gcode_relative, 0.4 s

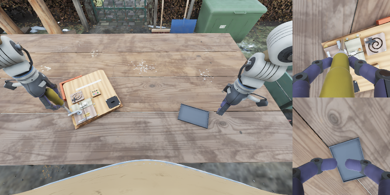R 339 -319 117, -1 0 -100, -77 64 0, 11, tips 0 -14 130, 0 13 131. L 354 364 151, -2 -1 -100, 97 24 -2, 22, tips 0 18 145, 0 -20 146. Base. Head 0 57. Camera 92 0 588, 54 0 -84, 0 -100 0

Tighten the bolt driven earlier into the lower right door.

T1 G91 G1 X0.0 Y0.0 Z0.0 A0.0 B0.0 C0.0 S10.8
T2 G91 G1 X-1.4 Y1.1 Z-0.4 A0.0 B0.0 C0.0 S6.9
T2 M100 (index) 0.0 0.9 -0.1
